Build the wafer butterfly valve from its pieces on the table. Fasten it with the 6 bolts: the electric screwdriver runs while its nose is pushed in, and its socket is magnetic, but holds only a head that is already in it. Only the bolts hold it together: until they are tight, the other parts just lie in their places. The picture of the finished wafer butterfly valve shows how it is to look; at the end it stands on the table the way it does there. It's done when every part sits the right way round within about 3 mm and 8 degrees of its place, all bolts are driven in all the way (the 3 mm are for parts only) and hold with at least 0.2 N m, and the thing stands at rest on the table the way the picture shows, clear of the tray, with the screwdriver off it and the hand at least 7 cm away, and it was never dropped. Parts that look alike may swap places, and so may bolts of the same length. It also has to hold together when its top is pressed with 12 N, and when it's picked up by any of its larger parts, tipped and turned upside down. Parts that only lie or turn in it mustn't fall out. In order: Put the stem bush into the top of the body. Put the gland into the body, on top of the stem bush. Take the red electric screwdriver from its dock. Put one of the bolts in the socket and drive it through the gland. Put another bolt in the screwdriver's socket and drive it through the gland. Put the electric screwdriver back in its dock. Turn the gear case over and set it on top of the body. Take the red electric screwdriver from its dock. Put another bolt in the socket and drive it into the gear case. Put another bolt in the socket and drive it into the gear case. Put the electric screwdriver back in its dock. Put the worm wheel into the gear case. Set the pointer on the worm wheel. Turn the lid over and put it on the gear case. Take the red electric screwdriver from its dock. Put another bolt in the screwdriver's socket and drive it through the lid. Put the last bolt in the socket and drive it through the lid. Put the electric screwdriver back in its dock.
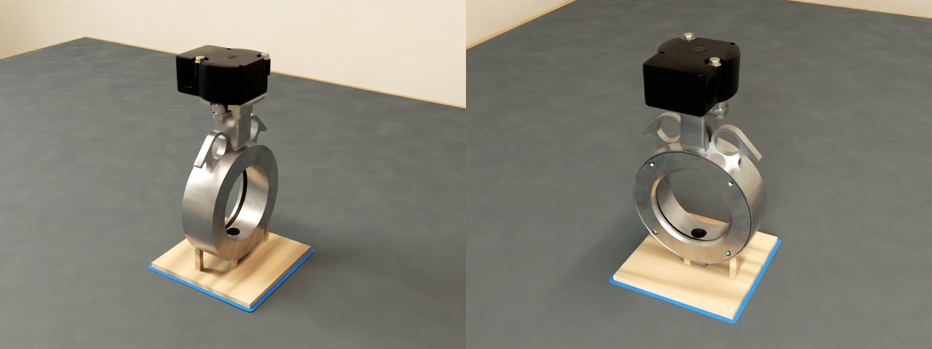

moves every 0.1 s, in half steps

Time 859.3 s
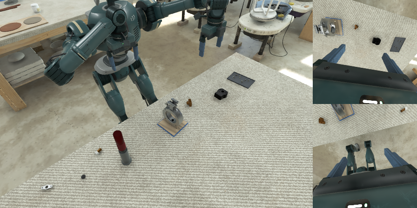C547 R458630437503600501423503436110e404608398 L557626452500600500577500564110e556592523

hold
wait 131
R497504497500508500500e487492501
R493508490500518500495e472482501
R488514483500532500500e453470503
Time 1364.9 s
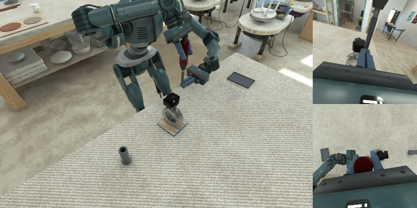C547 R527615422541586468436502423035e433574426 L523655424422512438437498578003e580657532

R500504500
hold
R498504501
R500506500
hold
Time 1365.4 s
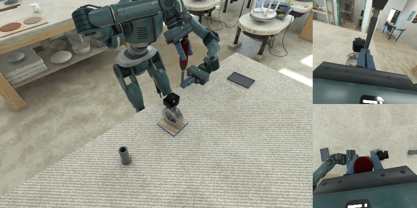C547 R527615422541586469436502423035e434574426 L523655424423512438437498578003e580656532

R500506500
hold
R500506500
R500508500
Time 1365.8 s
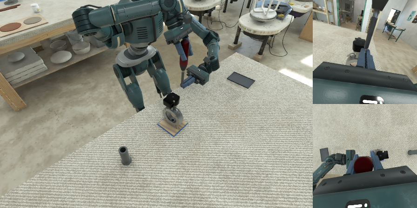C547 R527615422540586469436502423035e434574426 L523655424423512438437498578002e580656532

hold
hold
R501506502
R501508502
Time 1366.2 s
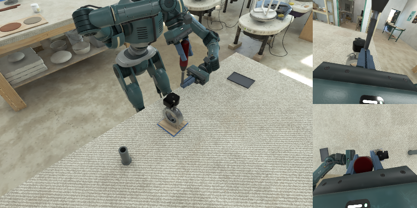C547 R527616422540586468436502423035e434574426 L523655424423512438437498578002e580656532

hold
hold
R498502501
R498498501
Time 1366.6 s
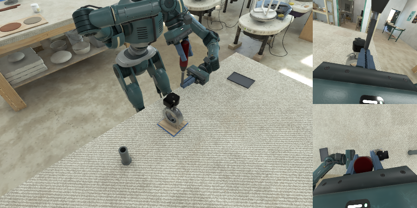C547 R527616422540586468436502423035e434574426 L523655424422512438437498578003e580657532

L500496500498500501504
hold
hold
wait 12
L500496500500500500514
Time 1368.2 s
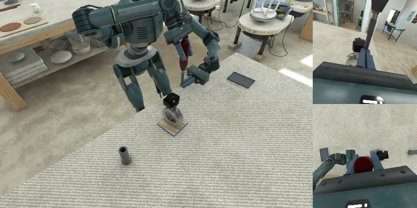C547 R527616422540586468436502423035e434574426 L523655424422511438438499578003e579657532

L500498500500500500513
R501500502
hold
R500494500
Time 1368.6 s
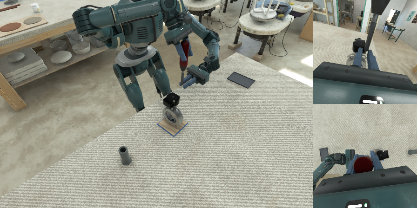C547 R527616422540586469436502423035e434574426 L523654424422511438438499578016e580656532

R500494500
hold
hold
hold
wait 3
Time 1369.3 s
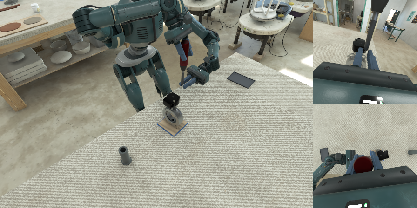C547 R527616422540586469436502423035e434574426 L523655424422511438438499578016e580657532

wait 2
R498494501 L500502500502500499500
R498490501 L501504502503500497500
R491486495 L501508502504500494500
R484486489 L501510502506500493500
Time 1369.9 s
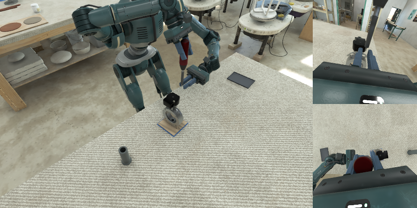C547 R527614422540586469436502423035e433574426 L523656425423514438438499578016e580655532

R469492479 L499510503506500493500
R457500473 L499508503506500493500
R457510471 L498508501504500494500
R465516476500500500500 L500504500503500497500
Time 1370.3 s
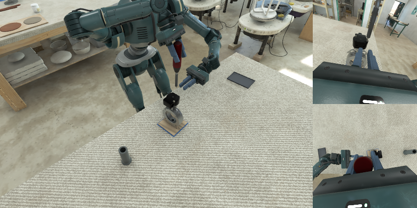C547 R519614416540586469436502423035e425577424 L523658425424521439437499578016e582653532

R480516485e475508498 L500502500
R491510495
R497502499
hold
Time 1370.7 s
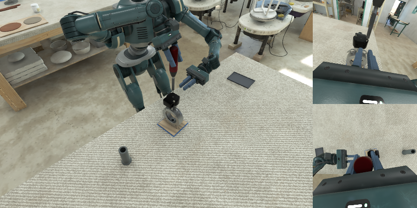C547 R516617414541586469436502423035e422578424 L523658425424522439437498578016e582652532

hold
hold
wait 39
R498500501
R498502501
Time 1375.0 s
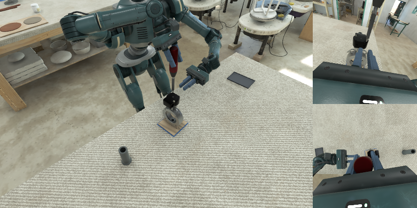C547 R516618414540586469436502423035e422578424 L523658425424522439437498578016e582652532

R500504500 L500500500
R500504500
R500506500
R500506500
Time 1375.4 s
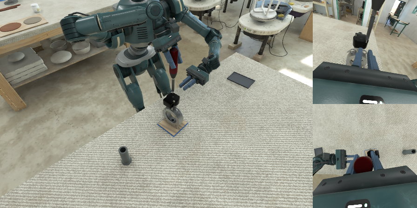C547 R516619414540586469436502423035e422579423 L523658425424522439437498578016e582652532

R500506500
R500506500
R499508503
R499508503
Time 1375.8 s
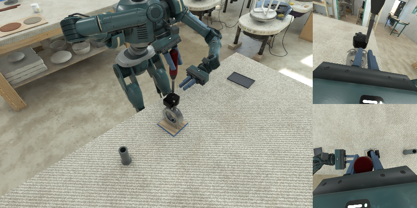C547 R516621414541586469436502423035e421580423 L523658425424522439437498578016e582652532

R500506500
hold
hold
R500498500
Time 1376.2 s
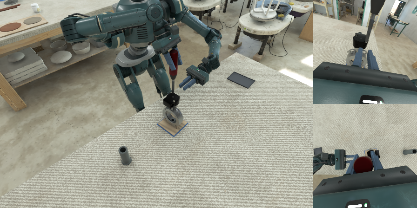C547 R516621414541586469436502423035e421580423 L523658425424522439437498578016e582652532

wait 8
R500500500
R500502500
R500506500
R500508500
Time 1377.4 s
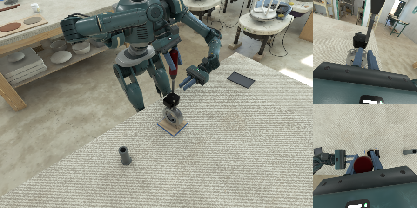C547 R516621414541586469436502423035e421580423 L523658425424522439437498578016e582652532

R500510500
R500512500
R500512500
hold
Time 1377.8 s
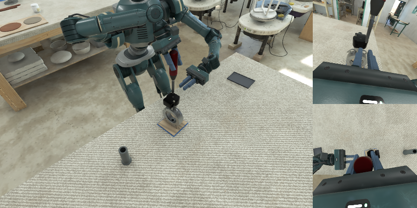C547 R516622414541586468436502423035e421580423 L523658425424522439437498578016e582652532

R500512500
hold
hold
R500512500
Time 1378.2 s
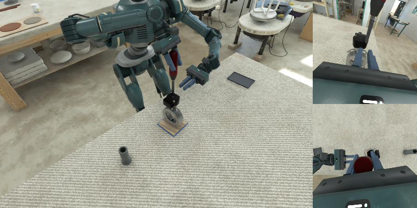C547 R516622414541586468436502423035e421580423 L523658425424522439437498578016e582652532

R500514500
hold
R500514500
hold
